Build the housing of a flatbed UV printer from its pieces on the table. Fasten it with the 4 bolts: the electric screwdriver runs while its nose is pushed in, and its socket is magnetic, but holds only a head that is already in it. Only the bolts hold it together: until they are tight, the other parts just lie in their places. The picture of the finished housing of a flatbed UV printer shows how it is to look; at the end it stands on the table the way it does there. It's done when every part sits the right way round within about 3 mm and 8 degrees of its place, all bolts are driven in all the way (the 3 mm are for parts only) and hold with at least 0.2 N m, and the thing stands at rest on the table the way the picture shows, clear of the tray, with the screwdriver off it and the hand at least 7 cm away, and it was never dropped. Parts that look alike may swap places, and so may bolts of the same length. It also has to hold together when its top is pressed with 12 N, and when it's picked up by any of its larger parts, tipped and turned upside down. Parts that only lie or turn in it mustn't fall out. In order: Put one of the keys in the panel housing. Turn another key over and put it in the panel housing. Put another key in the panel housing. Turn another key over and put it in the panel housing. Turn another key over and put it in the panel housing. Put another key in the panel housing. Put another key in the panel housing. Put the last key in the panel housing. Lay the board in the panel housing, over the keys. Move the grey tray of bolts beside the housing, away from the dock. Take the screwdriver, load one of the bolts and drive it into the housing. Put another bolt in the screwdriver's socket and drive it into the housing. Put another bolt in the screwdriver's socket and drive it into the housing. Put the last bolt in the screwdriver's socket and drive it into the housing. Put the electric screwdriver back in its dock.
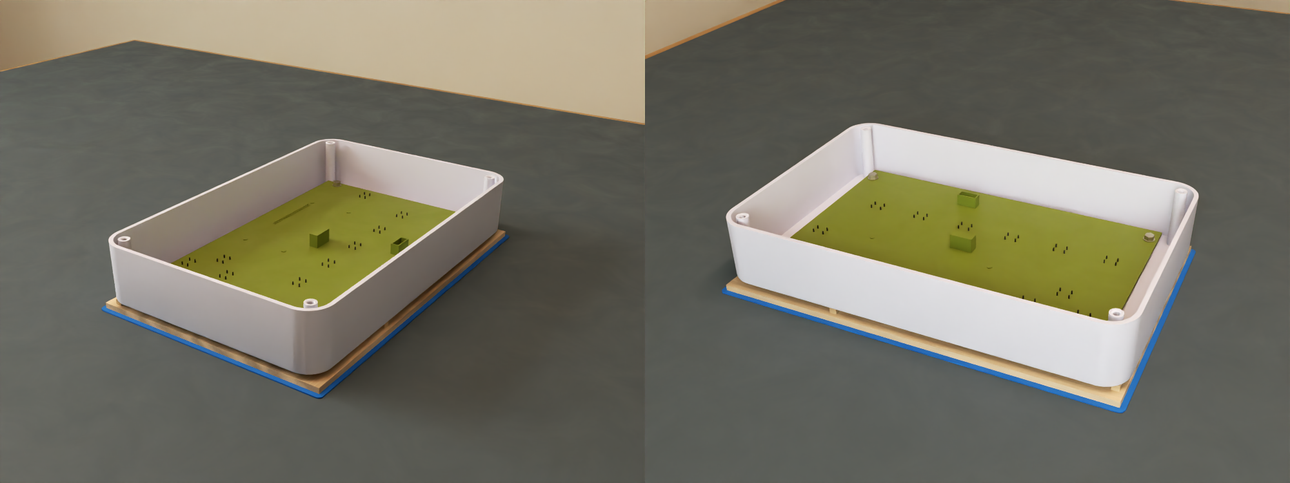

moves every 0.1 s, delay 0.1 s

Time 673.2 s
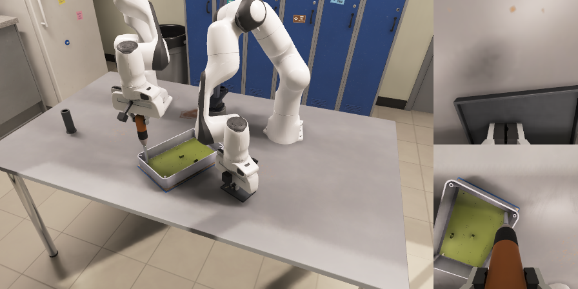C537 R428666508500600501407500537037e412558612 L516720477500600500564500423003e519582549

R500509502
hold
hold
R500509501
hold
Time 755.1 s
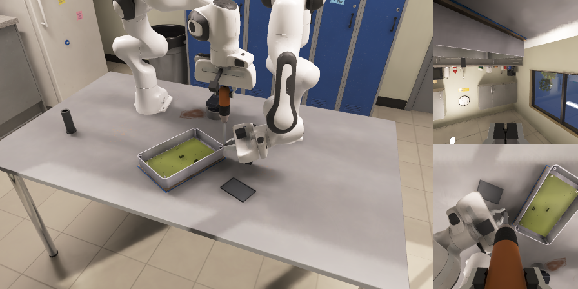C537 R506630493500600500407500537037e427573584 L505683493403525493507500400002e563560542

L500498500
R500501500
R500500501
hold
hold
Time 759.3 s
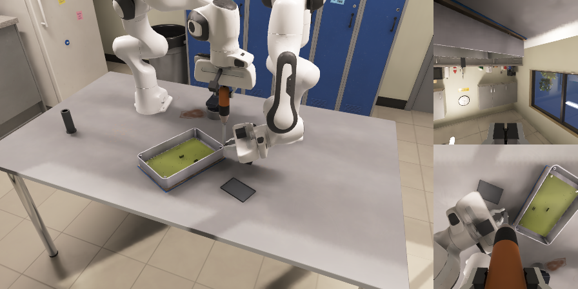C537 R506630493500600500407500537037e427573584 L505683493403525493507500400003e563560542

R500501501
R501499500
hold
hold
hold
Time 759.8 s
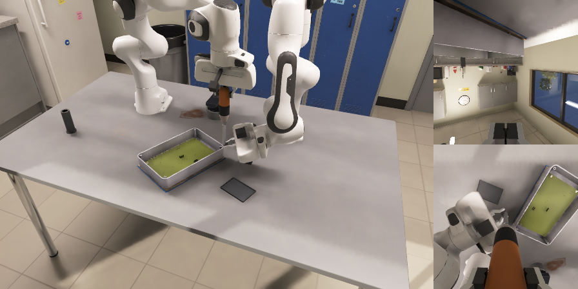C537 R506630493500600500407500537037e427573584 L506683493403525493507500400002e564560542

hold
hold
hold
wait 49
L500500500500500500514
hold
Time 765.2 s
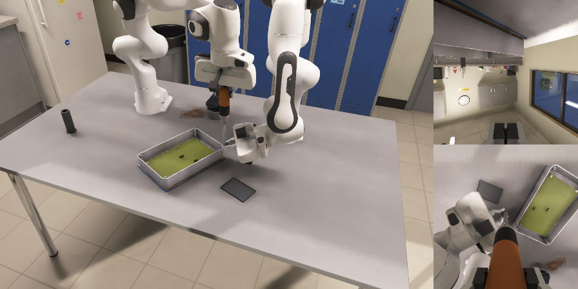C537 R506630493500600500407500537037e427573584 L506683493403525493507500400003e564560542

hold
hold
R499497500 L502500500
R499488501 L511498500
R497480505 L520495500500501498500
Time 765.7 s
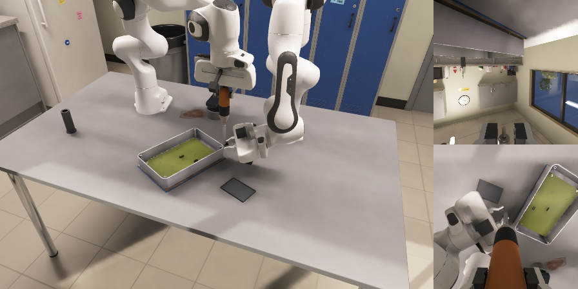C537 R506630493500600501407500537037e427573584 L506683493403525494507500400017e564560542

R491481515 L522495499499503492500
R485490526 L518496498497506487500
R479501538 L514497497496508484500e532495519
R476508545 L512497496495509482500
R474512547 L510498495495510482500
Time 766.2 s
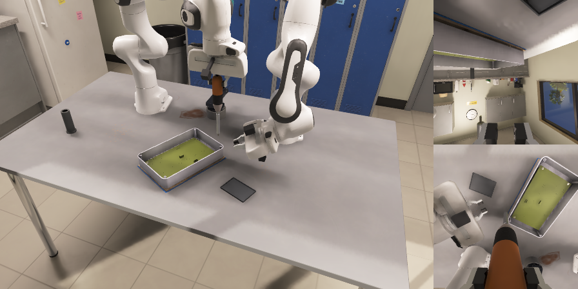C537 R499626506501600500407501537037e423565596 L516681492409542501497495400017e577557549

R473515546 L509497495495510482500
R473517544 L510497494495510483500
R474519543 L510497493494511484500
R474520543 L509498493494512484500
R475520545 L509497493494512485500
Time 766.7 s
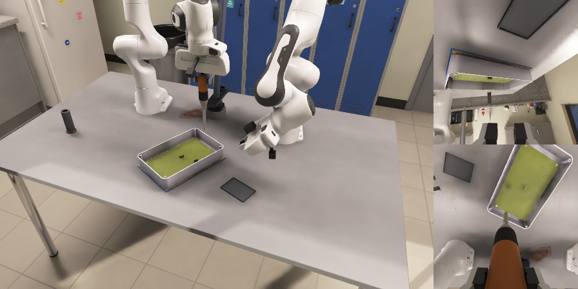C537 R485636530501600500407501537037e421557625 L521680490427567512475490404017e585557555

R476523543 L509497492493512485500
R479528538 L509498492493512486500
R485532528 L510498493493512487500
R491531517 L510498493494513487500
R496526507 L510497492493513487500
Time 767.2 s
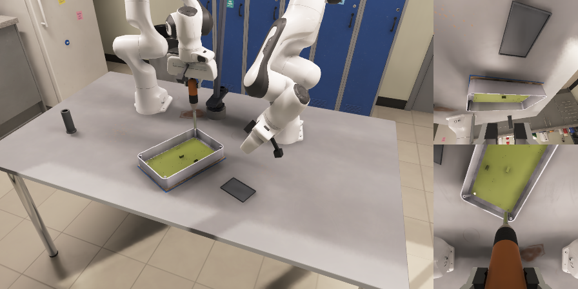C537 R475651549501600500407501537037e419558647 L526678486449584517452488413017e585557558

R499520502 L511497491493514487500
R500511500 L511496491493514488500
L511496491493514489500
L511496491492514489500
L511497491492514489500
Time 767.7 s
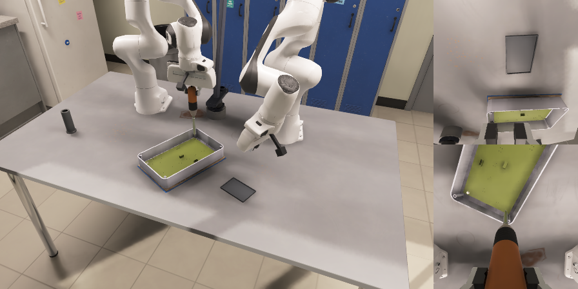C537 R474658550500600500407500537037e420558644 L532676481474595516429492430017e583556559

R500499500 L510497490492514490500
L511497490491514490500
L512497490491514490500
L513497491491514491500
L515497491493510493500
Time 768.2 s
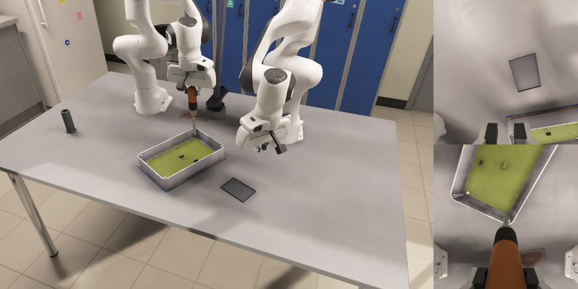C537 R474658550500600500407500537037e420558644 L538675476495600505412498453017e583556561

L515498491496506496500
L510500494
hold
L500500500
hold
hold
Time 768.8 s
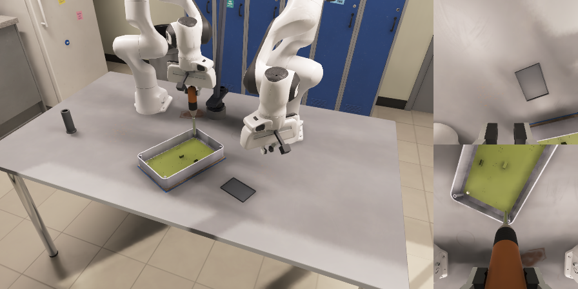C537 R474658550500600500407500537037e420558644 L543674473500600500408500460017e583556562

hold
hold
hold
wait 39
R500500500
R501502501
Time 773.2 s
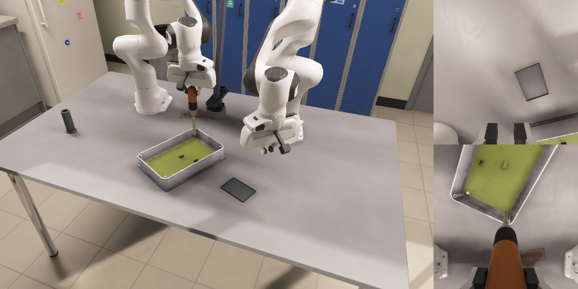C537 R474658550500600500407500537037e420558644 L543674473500600500408500460017e583556562

R501504501
R500505500
R499505500
R500504500
R500503500
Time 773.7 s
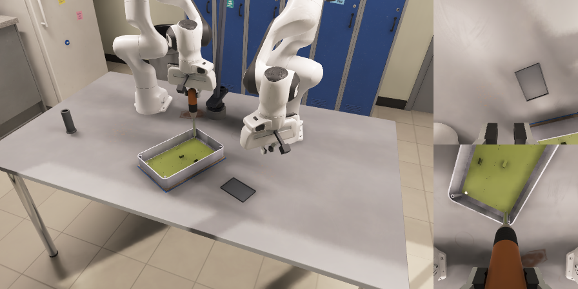C537 R474661550500600501407500537037e420558643 L543674473500600500408500460017e583556562

R500502500
R500502500
R500502500
R500502500
hold
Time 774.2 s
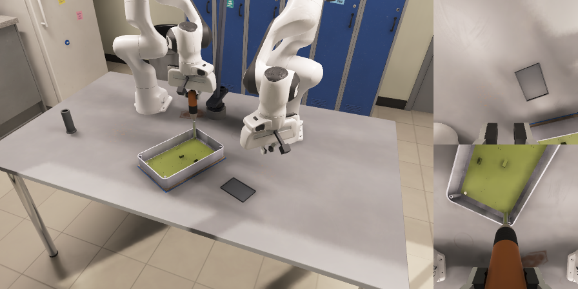C537 R474663550500600500407500537037e420557641 L543674473500600500408500460017e583556562

R500501500
R500501500
R500501500
hold
hold
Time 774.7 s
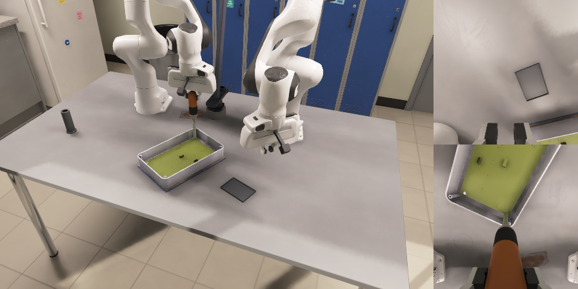C537 R474664550500600500407500537037e420557641 L543674473500600500408500460017e583556562

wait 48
R500501500
R500504500
R500505500
R500505500
R500506500
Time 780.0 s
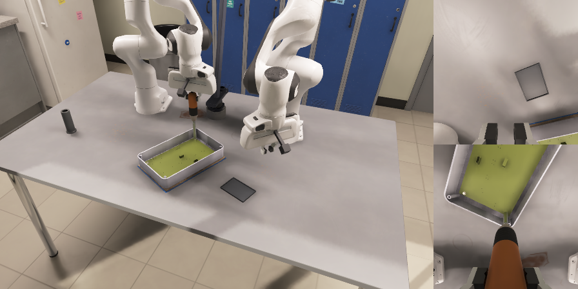C537 R474665550500600500407500537037e421557640 L543674473500600500408500460017e583556562

R500507500
R500506501
R500506501
hold
R499507501
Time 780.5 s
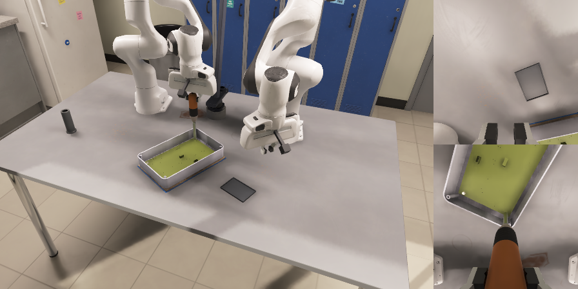C537 R474666550500600501407499537037e421557639 L543674473500600500408500460017e583556562

hold
hold
hold
hold
hold
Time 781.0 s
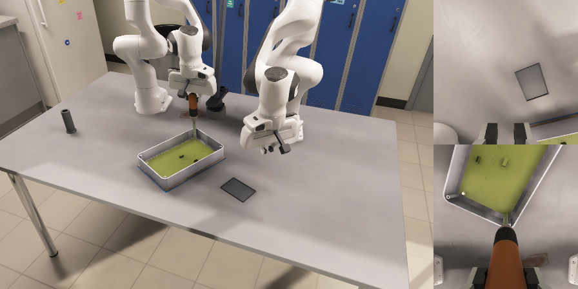C537 R474666550500600501407500536037e421557639 L543674473500600500408500460017e583556562

hold
hold
R500507501
hold
hold
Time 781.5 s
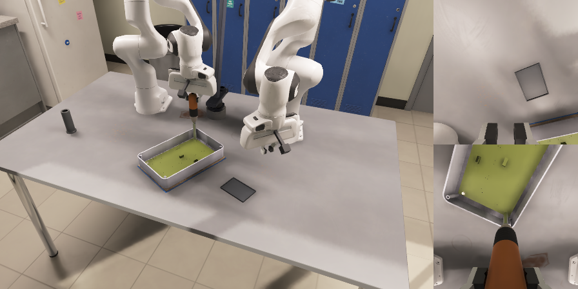C537 R474666550499600501407499536037e421557639 L543674473500600500408500460017e583556562

hold
R499507501
hold
hold
hold
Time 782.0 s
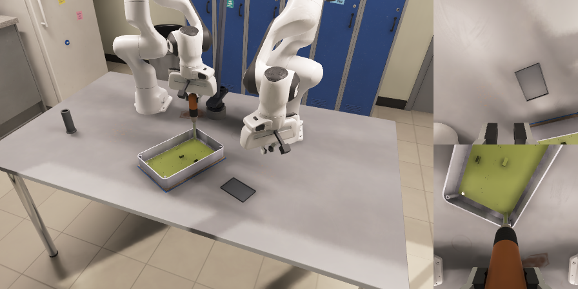C537 R474666550500600501407499536037e421557638 L543674473500600500408500460017e583556562

R499507501
hold
hold
hold
hold
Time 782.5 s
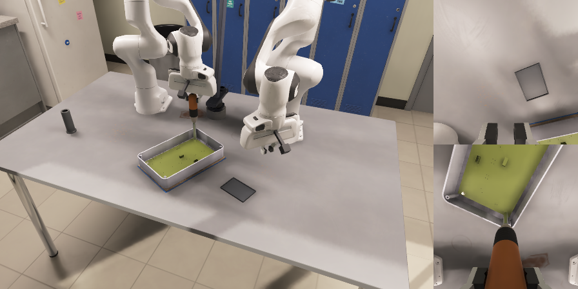C537 R474666550500600501407500536037e421557638 L543674473500600500408500460017e583556562

hold
hold
hold
hold
hold
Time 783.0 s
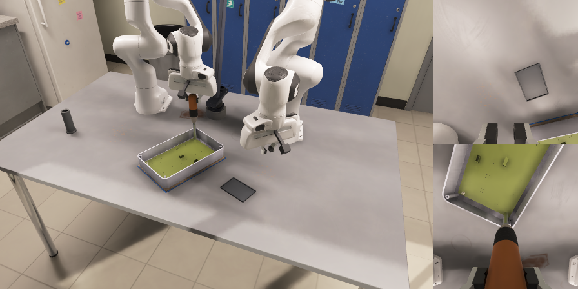C537 R474667550500600500407500536037e421557638 L543674473500600500408500460017e583556562

hold
hold
hold
hold
hold
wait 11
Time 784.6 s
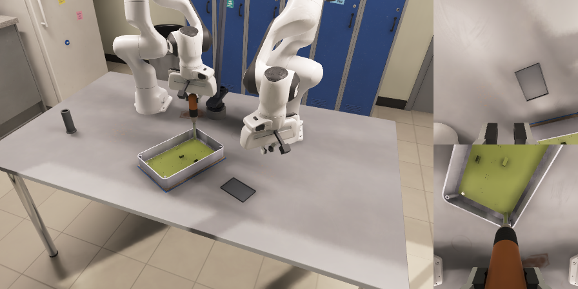C537 R474667550500600500407500536037e421557638 L543674473500600500408500460017e583556562

hold
hold
hold
hold
hold
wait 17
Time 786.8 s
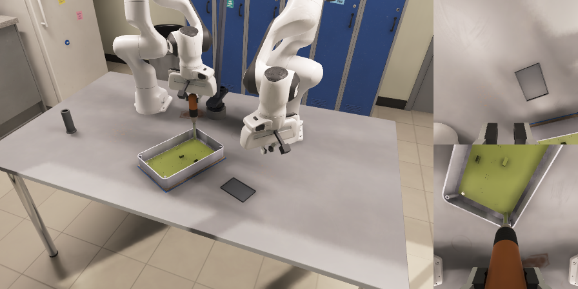C537 R474667550500600500407500536037e421557638 L543674473500600500408500460017e583556562

hold
hold
hold
hold
hold
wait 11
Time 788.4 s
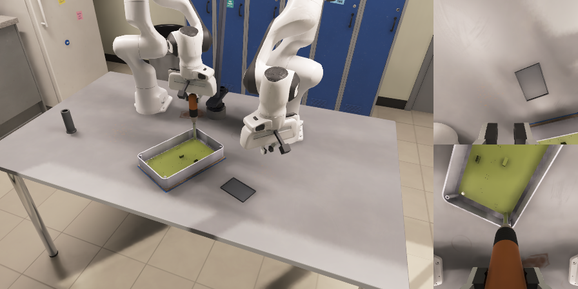C537 R474667550500600500407500537037e421557638 L543674473500600500408500460017e583556562

hold
hold
hold
hold
hold
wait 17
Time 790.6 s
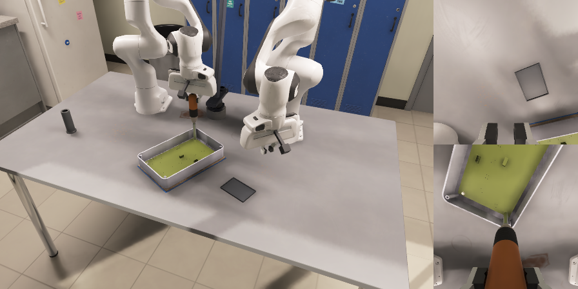C537 R474667550500600500407500537037e421557638 L543674473500600500408500460017e583556562

hold
hold
hold
hold
hold
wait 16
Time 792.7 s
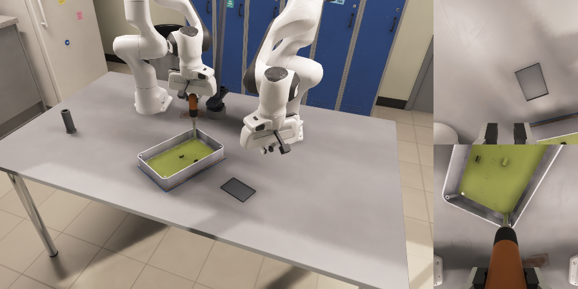C537 R474667550500600500407500537037e421557638 L543674473500600500408500460017e583556562

hold
hold
hold
hold
hold
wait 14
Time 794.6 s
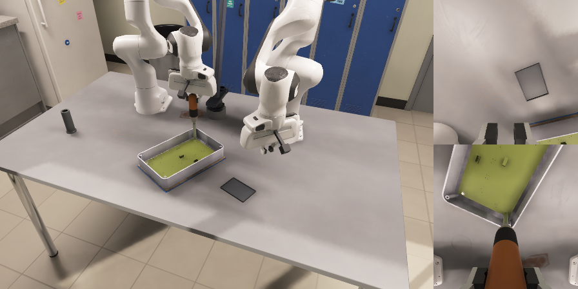C537 R474667550500600500407500537037e421557638 L543674473500600500408500460017e583556562

hold
hold
hold
hold
hold
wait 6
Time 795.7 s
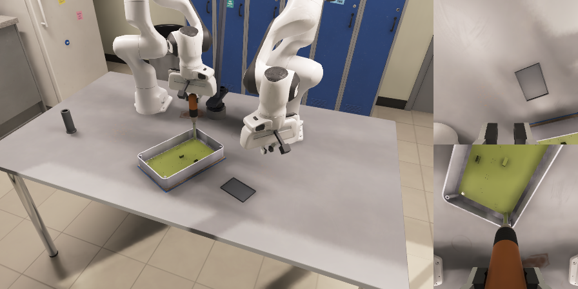C537 R474667550500600500407500537037e421557638 L543674473500600500408500460017e583556562

hold
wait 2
R499503501
R499500501
R500497501
R500496500
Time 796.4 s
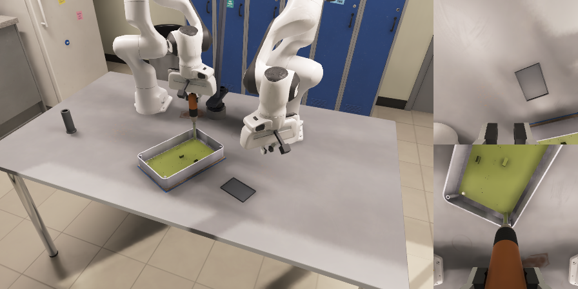C537 R474666550500600500407500537037e421557639 L543674473500600500408500460017e583556562

R500495500
R500492500
R501489500
R499487499
R493482493
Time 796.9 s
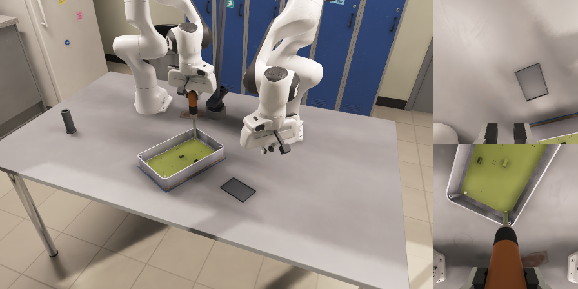C537 R474663550500600500407500537037e420557641 L543674473500600500408500460017e583556562

R484478486
R470477482
R458479483
R450480487
R448482491
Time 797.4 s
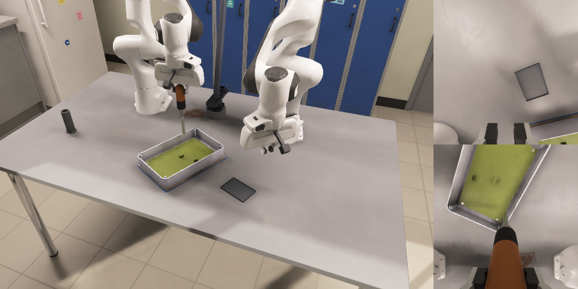C537 R460652543501600500407501536037e419558646 L543674473500600500408500460017e583556562

R448484494
R449486496
R449486499
R448487501
R447486502e503505513
